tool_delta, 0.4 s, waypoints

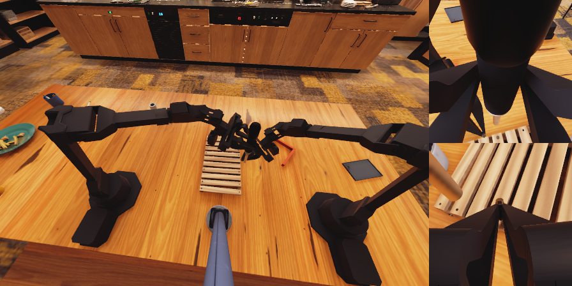R 131 560 317, -70 64 -33, -31 15 94, 2. L 130 405 288, 85 42 -32, -35 0 -94, 29. Camera 659, 0 81 59, 100 0 0

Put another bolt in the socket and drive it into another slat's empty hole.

R510466482493547492498 L521494494500500500495
